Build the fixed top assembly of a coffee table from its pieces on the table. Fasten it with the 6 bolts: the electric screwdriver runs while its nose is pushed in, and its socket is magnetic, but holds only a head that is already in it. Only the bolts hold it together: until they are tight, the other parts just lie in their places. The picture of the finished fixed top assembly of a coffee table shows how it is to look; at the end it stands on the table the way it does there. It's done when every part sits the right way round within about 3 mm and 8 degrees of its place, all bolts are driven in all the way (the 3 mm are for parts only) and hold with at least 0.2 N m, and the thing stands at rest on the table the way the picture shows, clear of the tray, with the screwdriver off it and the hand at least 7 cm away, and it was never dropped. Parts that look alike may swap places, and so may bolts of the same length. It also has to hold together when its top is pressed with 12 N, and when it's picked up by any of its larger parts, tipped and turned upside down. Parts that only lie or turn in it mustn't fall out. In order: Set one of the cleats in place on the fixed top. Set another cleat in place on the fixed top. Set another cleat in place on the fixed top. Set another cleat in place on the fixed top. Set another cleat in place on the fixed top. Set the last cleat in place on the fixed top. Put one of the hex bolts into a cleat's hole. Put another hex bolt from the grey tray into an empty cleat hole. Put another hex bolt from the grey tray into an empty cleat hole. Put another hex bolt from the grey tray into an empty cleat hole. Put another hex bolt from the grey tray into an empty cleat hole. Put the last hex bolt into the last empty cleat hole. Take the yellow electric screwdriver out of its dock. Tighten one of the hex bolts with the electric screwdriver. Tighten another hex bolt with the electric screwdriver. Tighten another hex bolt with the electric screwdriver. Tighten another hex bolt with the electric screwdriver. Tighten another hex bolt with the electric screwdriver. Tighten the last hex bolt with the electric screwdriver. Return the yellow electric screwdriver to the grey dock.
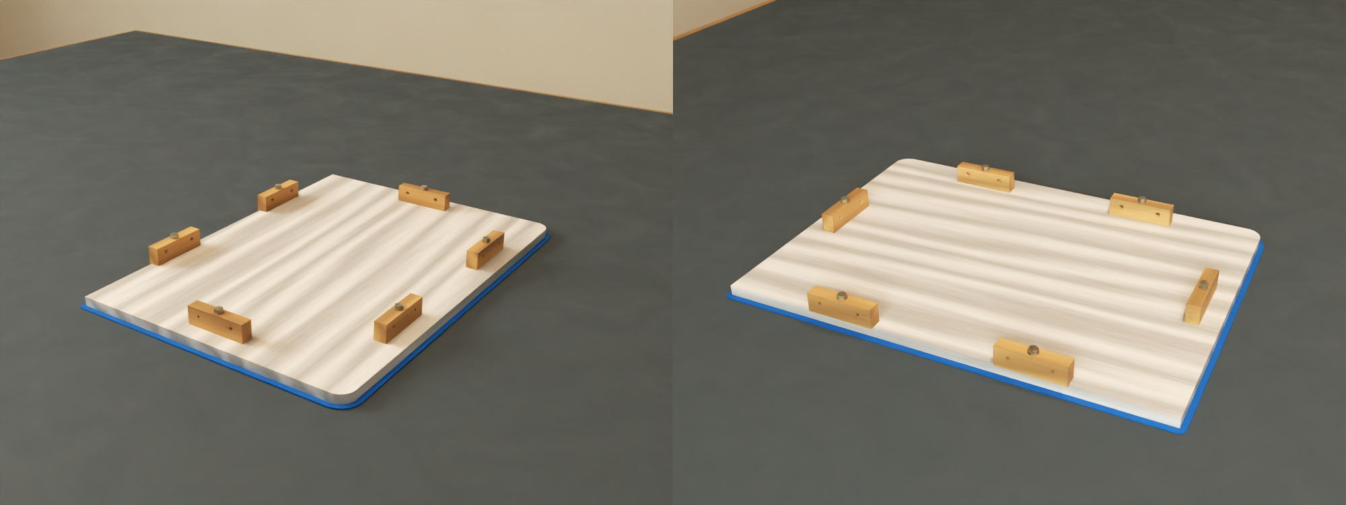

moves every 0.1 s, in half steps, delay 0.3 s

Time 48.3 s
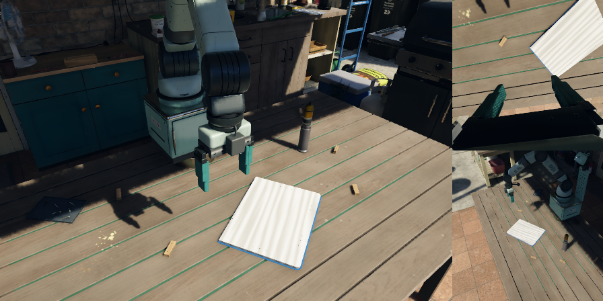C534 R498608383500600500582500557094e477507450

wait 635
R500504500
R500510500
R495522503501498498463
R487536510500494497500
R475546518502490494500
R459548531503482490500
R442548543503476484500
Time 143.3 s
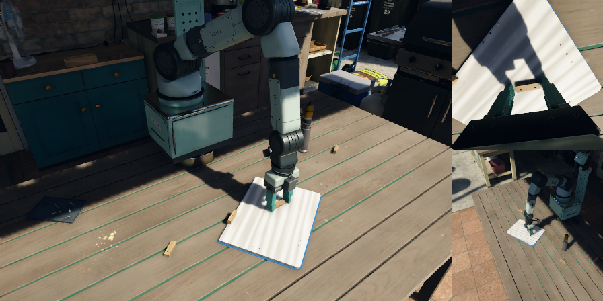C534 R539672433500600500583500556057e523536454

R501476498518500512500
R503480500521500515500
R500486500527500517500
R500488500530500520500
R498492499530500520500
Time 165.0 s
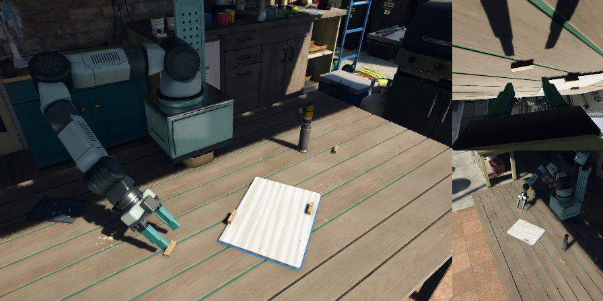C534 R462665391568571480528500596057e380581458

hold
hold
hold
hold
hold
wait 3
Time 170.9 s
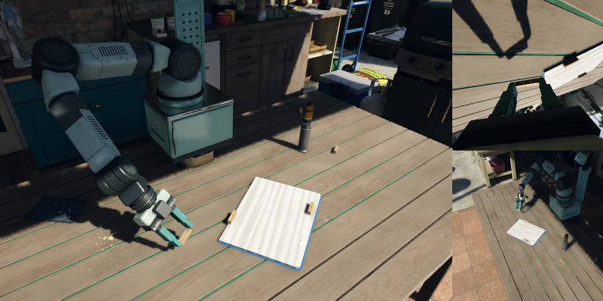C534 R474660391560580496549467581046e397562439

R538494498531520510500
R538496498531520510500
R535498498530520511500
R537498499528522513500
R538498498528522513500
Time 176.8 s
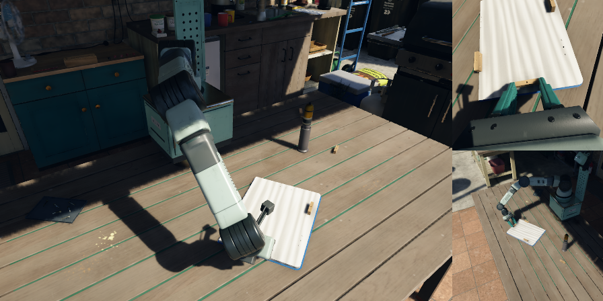C534 R521671390524580555592500460046e472574413

hold
R500500500
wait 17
R500498500
R500490500
R507480501498498499500
R523472501497496497500
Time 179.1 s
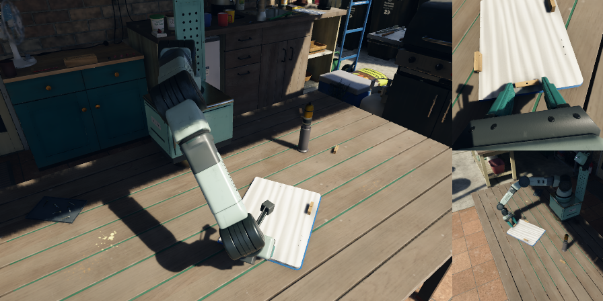C534 R521670390524580555592500460057e472574413

R544468503495494493500
R567470506492490491500
R585474510489486488500
R597480517487484487500
R599486521486484489500e545496511
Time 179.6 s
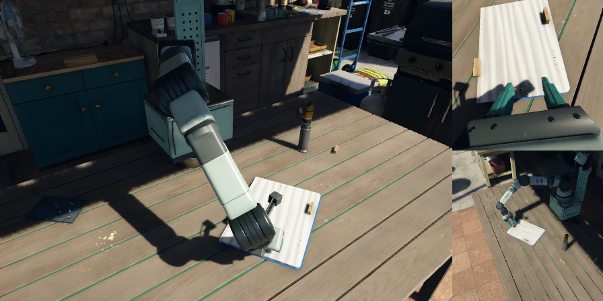C534 R530663391525581553593494464057e476569414

R601488528486484489500
R601488534487484487500
R599490540487484487500
R592492542486486489500
R590492548486486489500
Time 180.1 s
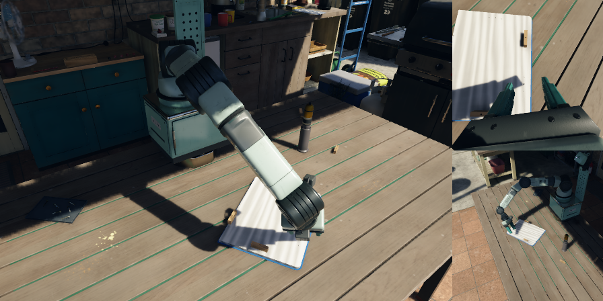C534 R557659398527584547596480481057e489568418

R588492554486484489500
R585494557488484490500
R585494564488484490500
R578496566485484490500
R577496571485484490500
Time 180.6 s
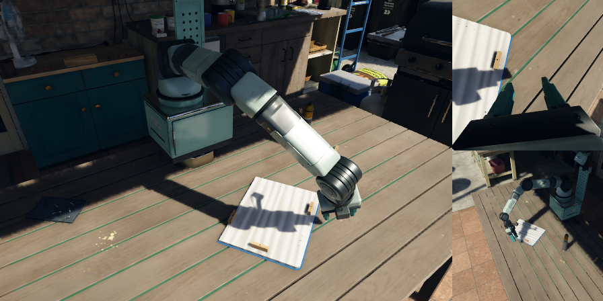C534 R581657412530586541595468498057e503565425

R574496574488484490500e543492530
R567498579488484490500
R565498582486484491500
R559498582486486491500
R558498587486484491500
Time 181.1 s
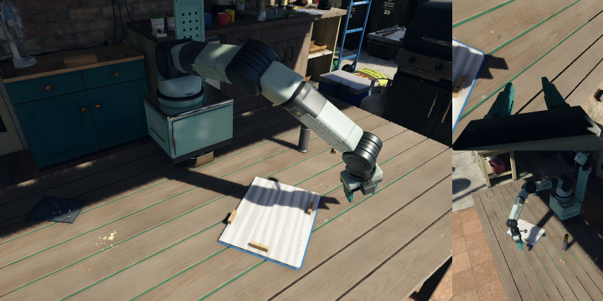C534 R601656432532588535590460517057e516562433

R553498587486484491500
R547500591488484493500
R544498595487484494500
R539498594485486493500
R537500597486484491500e537486559
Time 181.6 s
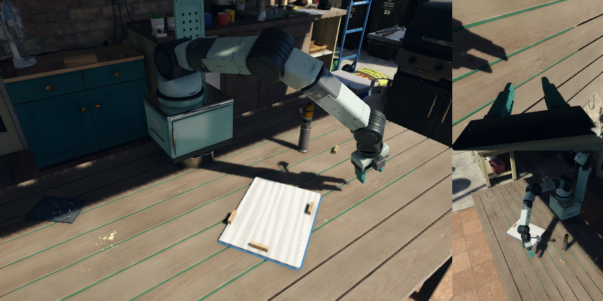C534 R617656459534590528582457537057e528559447

R531502598487484494500
R528500601487484494500
R523500601487484494500
R516500601487484494500
R511498600487486494500
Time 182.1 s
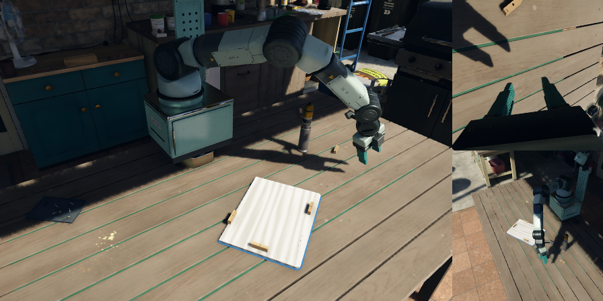C534 R625656483536591522574458553057e538554464

R508500604487484494500
R503498603487484494500
R498500604485484496500
R493502603485484496500
R490502603485484496500
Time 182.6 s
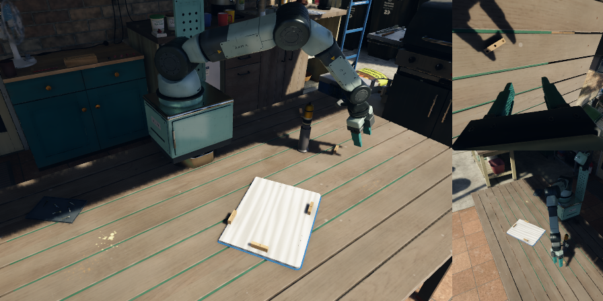C534 R627656514538591516561462569057e544549487

R484504601485484496500
R481504598485486496500e494494596
R476504602485484496500
R473504599485484496500
R468504603485484496500
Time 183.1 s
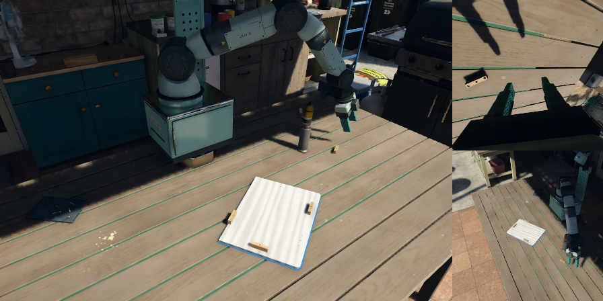C534 R623657539540591510550469581057e544546514

R465506593486486499500
R460506596486484499500
R455508593484484497500
R452508587484484497500
R446510588486484499500
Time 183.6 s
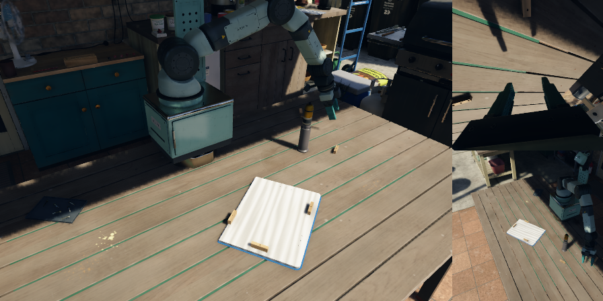C534 R614658565542591504536480591057e537546540

R443510585486484499500
R440512583486486499500
R439516577486486499500
R447520565486488499500
R458524548490490500500e474522535
